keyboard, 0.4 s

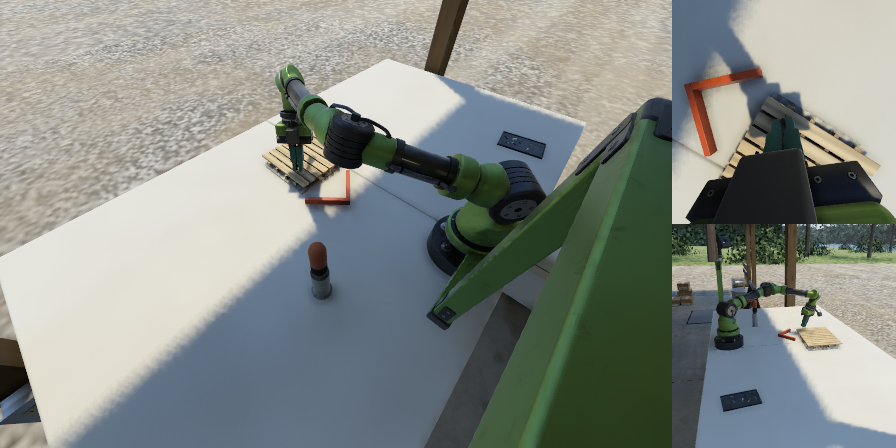R -114 477 567, 0 95 -32, -100 1 4, 6. Camera 1297, 0 80 59, 100 0 0

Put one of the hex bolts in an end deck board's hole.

> a2 f6 w1 x6
